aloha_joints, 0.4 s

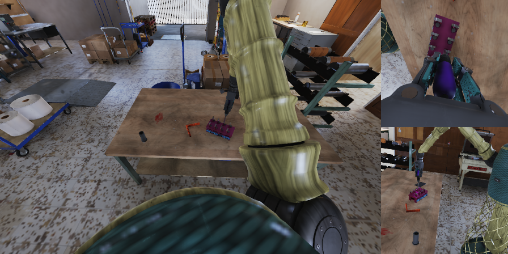R joints 129 13 -36 96 33 -39 85, 664 -628 1029, 1 1 -100, 57 -82 0, 29. Torso joints 770. Base. Head -27 47. Camera 122 -37 1618, 61 -31 -73, -45 -89 0
[2.260, 0.229, -0.623, 1.683, 0.574, -0.687, 1.492, 0.26, 0.770, 0.000, 0.000, 0.000, -0.471, 0.819]

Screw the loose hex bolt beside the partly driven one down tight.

[2.259, 0.230, -0.622, 1.683, 0.574, -0.686, 1.491, 0.13, 0.770, 0.000, 0.000, 0.000, -0.471, 0.819]
